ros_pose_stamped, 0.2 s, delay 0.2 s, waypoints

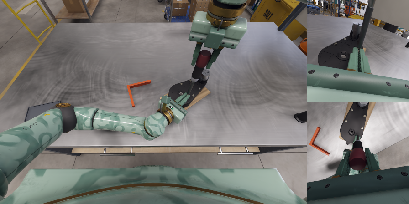R 449 -148 1032, 0 -1 -100, -34 -94 1, 34. L 442 -142 848, 70 -71 -11, -71 -70 0, 4. Base. Head 0 60. Camera 162 0 1287, 50 0 -87, 0 -100 0
right_pose: {position: {x: 0.4494, y: -0.1481, z: 1.0323}, orientation: {x: 0.985, y: -0.173, z: -0.001, w: 0.004}}
right_gripper: {position: 0.0344}
left_pose: {position: {x: 0.4423, y: -0.1421, z: 0.8476}, orientation: {x: 0.688, y: -0.285, z: 0.615, w: 0.258}}
left_gripper: {position: 0.0037}
base: {forward: 0.0000, left: 0.0000, turn_left: 0.000}
head: {pan: 0.000, tilt: 1.046}

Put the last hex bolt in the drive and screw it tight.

right_pose: {position: {x: 0.4494, y: -0.1481, z: 1.0283}, orientation: {x: 0.986, y: -0.169, z: -0.003, w: -0.001}}
right_gripper: {position: 0.0247}
left_pose: {position: {x: 0.4429, y: -0.1440, z: 0.8488}, orientation: {x: 0.656, y: -0.270, z: 0.649, w: 0.274}}
left_gripper: {position: 0.0059}
base: {forward: 0.0000, left: 0.0004, turn_left: 0.000}
head: {pan: -0.003, tilt: 1.044}
